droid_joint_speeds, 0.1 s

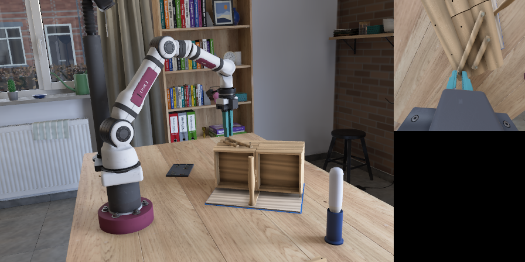R joints -24 33 82 -22 77 63, 417 185 195, 0 0 -100, -88 -48 0, 12. Camera -18 -1036 523, 24 94 -23, 96 -26 -6

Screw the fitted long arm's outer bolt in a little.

[0.01, -0.01, 0.04, 0.02, -0.04, -1.94, 0.85]
